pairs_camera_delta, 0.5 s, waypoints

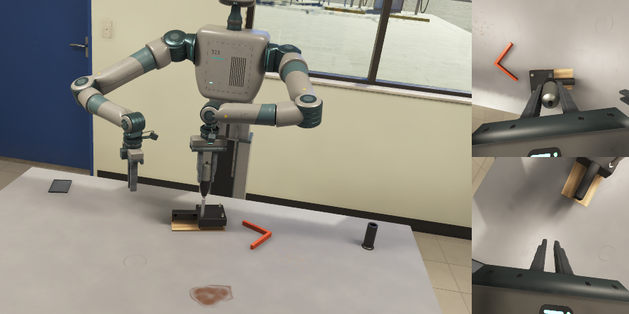R -395 112 1882, -9 92 39, 43 39 -81, 19. L -113 80 1843, -10 92 38, -96 1 -29, 37. Camera 1020, 10 -92 -39

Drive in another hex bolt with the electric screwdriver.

R: position x=+0 y=+0 z=+0 grip=-1 | L: position x=+0 y=+3 z=+1 grip=-27
